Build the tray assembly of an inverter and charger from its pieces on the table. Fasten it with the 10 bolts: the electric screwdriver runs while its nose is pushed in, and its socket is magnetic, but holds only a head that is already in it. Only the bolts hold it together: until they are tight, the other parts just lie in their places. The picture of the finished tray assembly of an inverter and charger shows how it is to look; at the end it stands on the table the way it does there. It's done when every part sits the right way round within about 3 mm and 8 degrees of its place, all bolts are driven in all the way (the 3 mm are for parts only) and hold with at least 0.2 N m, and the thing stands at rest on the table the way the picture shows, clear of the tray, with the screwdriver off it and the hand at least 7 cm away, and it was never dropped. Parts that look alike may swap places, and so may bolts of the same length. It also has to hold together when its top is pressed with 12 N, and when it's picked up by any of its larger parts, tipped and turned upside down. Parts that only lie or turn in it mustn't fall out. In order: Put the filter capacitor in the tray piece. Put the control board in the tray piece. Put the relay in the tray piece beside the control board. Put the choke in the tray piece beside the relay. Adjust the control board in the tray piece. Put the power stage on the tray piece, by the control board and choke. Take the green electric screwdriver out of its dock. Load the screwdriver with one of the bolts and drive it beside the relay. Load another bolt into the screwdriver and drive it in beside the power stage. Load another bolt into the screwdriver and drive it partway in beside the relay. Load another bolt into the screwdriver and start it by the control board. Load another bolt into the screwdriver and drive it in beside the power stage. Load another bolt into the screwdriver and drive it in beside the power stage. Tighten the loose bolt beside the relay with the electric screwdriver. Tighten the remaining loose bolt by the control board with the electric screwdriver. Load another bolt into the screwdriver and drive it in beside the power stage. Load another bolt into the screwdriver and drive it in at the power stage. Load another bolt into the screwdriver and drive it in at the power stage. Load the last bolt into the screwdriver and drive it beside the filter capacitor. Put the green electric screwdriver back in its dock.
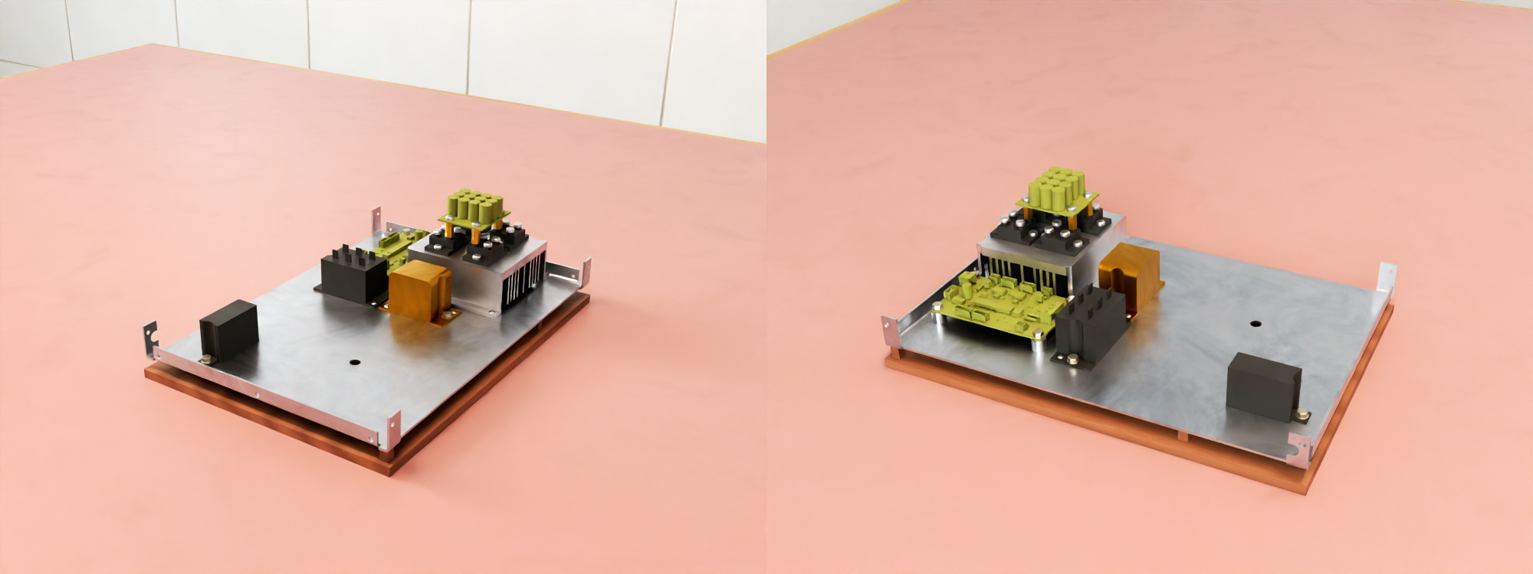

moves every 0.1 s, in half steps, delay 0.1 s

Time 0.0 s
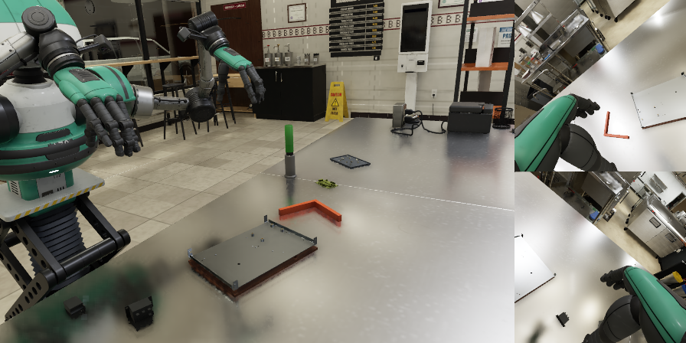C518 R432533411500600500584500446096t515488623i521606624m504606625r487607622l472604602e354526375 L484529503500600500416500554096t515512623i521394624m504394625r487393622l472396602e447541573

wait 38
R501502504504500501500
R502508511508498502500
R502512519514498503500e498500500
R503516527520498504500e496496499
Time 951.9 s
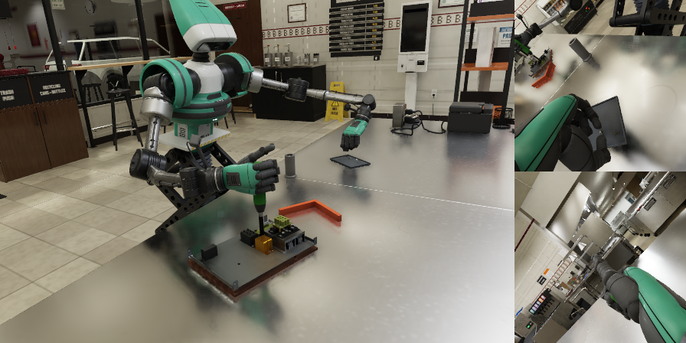C518 R508564467588495548547488413000t566595580i522545577m505543576r489541574l471545575e406582533 L592609631500600500578500563003t517466607i518439608m507457575r490459566l479461560e542547681

hold
hold
R498498502
hold
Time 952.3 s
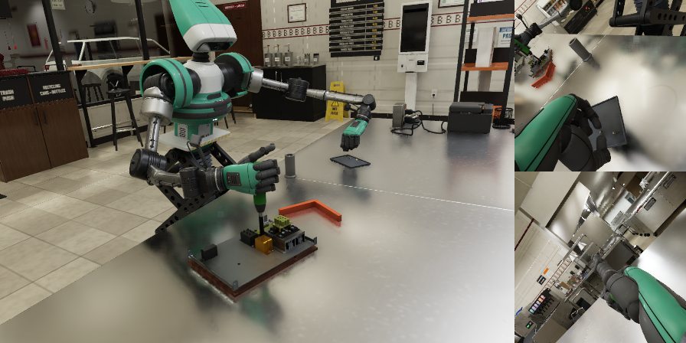C518 R508564467588495548547489413000t566595580i522545577m505543576r489541574l471545575e406582533 L592609631499600500578500563003t517466607i518439608m507457575r490459566l479461560e542547681

hold
R500498500
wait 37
R500500502
R504502503
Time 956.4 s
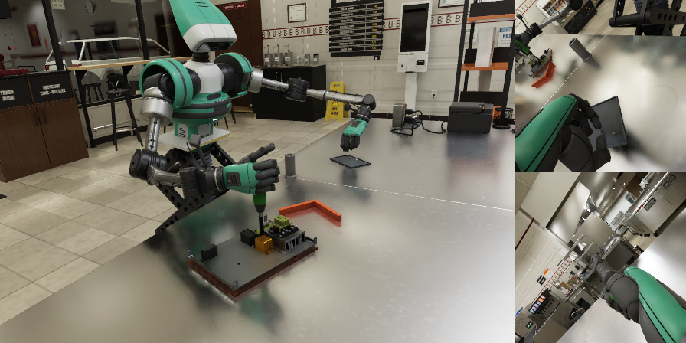C518 R508564467587494548547488413000t566595580i522545577m505543576r489541574l471545575e406582533 L592609631499600500578500563003t517466607i518439608m507457575r490459566l479461560e542547681

hold
R500502502
R496502501
R496500499
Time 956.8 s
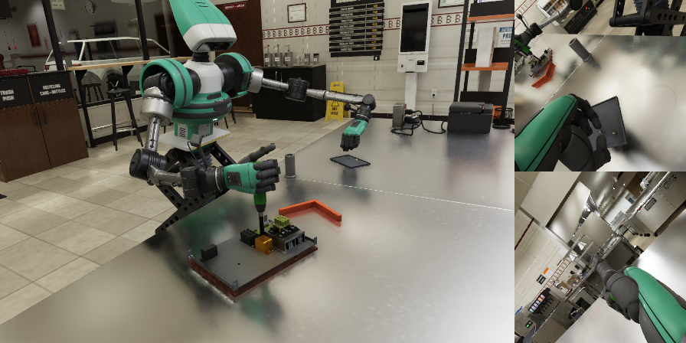C518 R508564467588495548547488413000t566595580i522545577m505543576r489541574l471545575e406582533 L592609631499600500578500563003t517466607i518439608m507457575r490459566l479461560e542547681

hold
R500500500
R500500502
R499500504
hold
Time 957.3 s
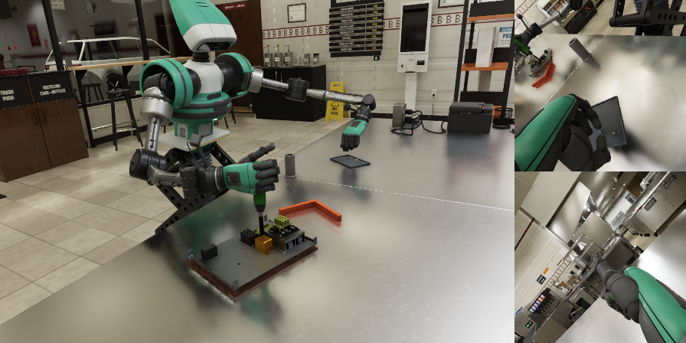C518 R508564467588495548547488413000t566595580i522545577m505543576r489541574l471545575e406582533 L592609631499600500578500563003t517466607i518439608m507457575r490459566l479461560e542547681

R500500500
R500502498
R502506500
R502510502
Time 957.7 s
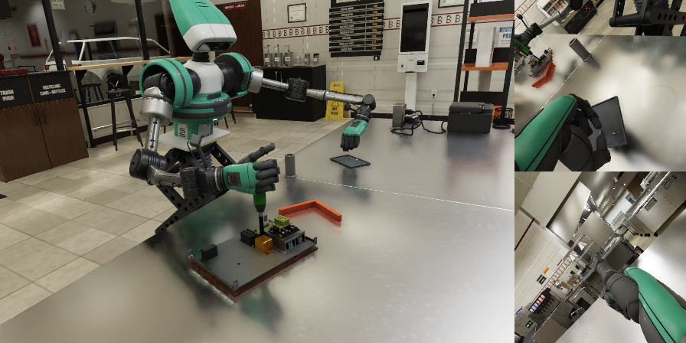C518 R508564468587495548547488413000t566595580i522545577m505543576r489541574l471545575e406582533 L592609631500600500578500563003t517466607i518439608m507457575r490459566l479461560e542547681

R502514502
R502514502
R502514502
hold
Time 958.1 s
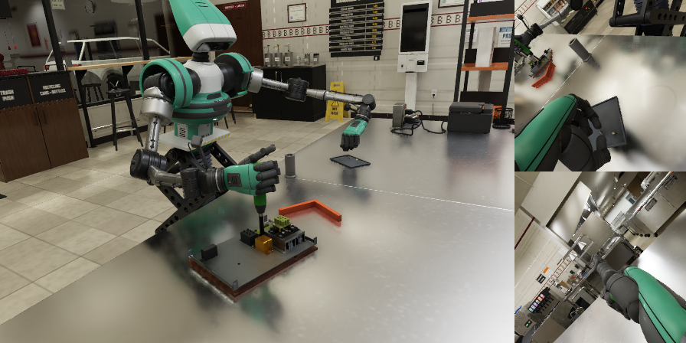C518 R509565468588496548547487413000t566595580i522545577m505543576r489541574l471545575e407582534 L592609631500600500578500563003t517466607i518439608m507457575r490459566l479461560e542547681

hold
hold
R500510498
hold
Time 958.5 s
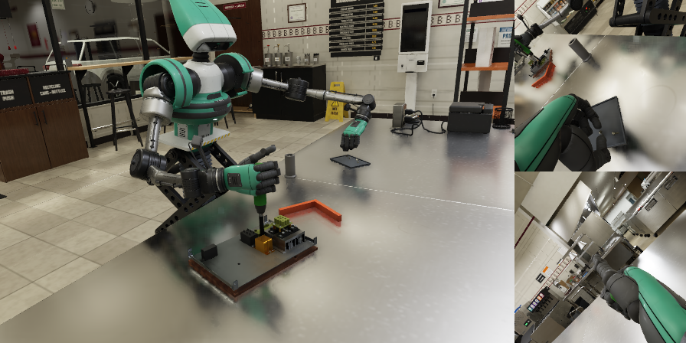C518 R509566468588497548547487413000t566595580i522545577m505543576r489541574l471545575e406582534 L592609631500600500578500563003t517466607i518439608m507457575r490459566l479461560e542547681

hold
hold
hold
R500510500
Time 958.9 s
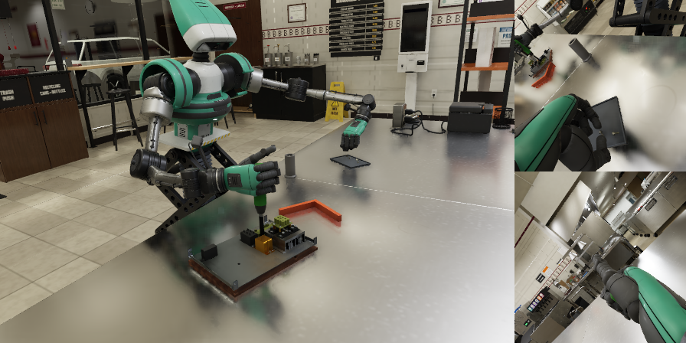C518 R509566468588496548548487413000t566595580i522545577m505543576r489541574l471545575e407582534 L592609631500600500578500563003t517466607i518439608m507457575r490459566l479461560e542547681

hold
hold
R500510498
hold
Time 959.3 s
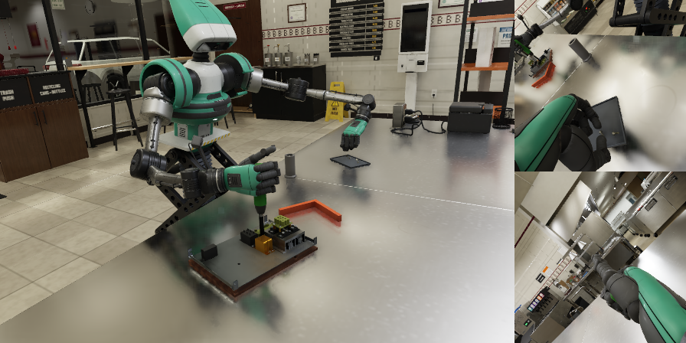C518 R509566468587496548548487413000t566595580i522545577m505543576r489541574l471545575e407582534 L592609631500600500578500563003t517466607i518439608m507457575r490459566l479461560e542547681

hold
R500510500
hold
hold
